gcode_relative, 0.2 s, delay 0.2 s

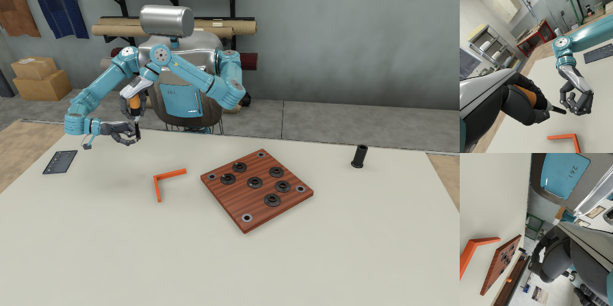R 578 -34 924, 33 87 -37, -94 35 0, 0, tips 17 40 106, 19 54 107, 7 45 64. L 582 -10 1049, 8 -10 -99, -76 64 -12, 21, tips 16 -22 125, 24 -60 126, 6 -57 126. Base. Camera 1351 481 1550, -76 -16 -63, -18 98 -3

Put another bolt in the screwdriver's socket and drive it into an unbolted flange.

T2 G91 G1 X0.0 Y0.0 Z0.0 A0.0 B0.0 C0.0 S5.7
T2 M100 (thumb) -1.0 0.1 0.0
